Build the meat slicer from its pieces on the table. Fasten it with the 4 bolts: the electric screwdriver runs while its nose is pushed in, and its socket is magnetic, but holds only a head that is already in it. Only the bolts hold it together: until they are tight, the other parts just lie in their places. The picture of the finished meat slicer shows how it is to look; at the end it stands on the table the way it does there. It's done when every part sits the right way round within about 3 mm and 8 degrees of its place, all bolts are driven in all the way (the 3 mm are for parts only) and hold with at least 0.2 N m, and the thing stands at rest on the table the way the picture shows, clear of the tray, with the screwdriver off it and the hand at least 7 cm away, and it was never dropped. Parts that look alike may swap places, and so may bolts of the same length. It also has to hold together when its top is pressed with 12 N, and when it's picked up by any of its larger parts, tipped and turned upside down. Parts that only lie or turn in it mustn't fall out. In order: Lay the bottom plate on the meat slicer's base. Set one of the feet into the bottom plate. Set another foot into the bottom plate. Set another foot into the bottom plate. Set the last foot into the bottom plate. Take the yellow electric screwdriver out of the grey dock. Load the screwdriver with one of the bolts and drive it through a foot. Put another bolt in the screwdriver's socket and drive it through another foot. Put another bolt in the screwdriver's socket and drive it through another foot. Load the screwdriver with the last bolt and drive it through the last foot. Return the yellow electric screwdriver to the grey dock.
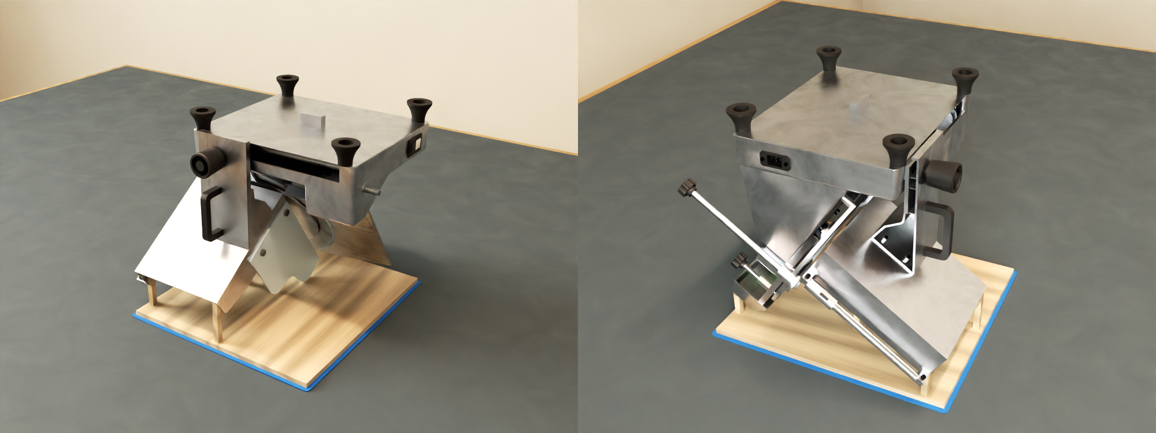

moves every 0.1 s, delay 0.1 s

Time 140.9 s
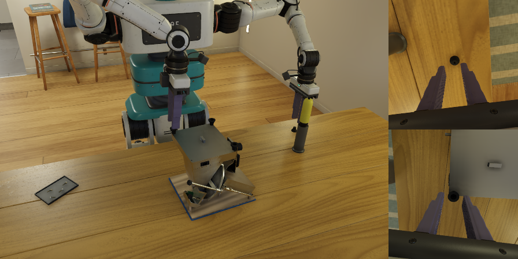C532 R483629471495600498530500405036e420525473 L607671547500600500469500595030e595569612

R505482505510499471500e427520496
R506482506511499467500
R507481506512500465500
R506480506513500465500 L499503500
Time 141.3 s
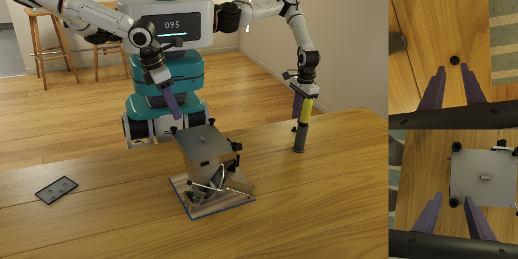C532 R485622473530595509531500405044e390534472 L607671547500600500469500595030e595568612

R504479506513500465500 L499506501
R504477506512500464500 L499509501
R503476505512500465500 L498512501
R502477505511500467500 L498514501
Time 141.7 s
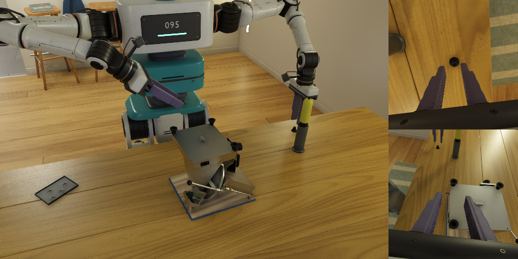C532 R487612476577558525531500405044e363560478 L607674547500600500469500595030e596569611

R502478504510500471500 L499515501
R502481504508500477500 L500513501
R502485503506500483500 L500509501
R501490503503500490500 L500505500
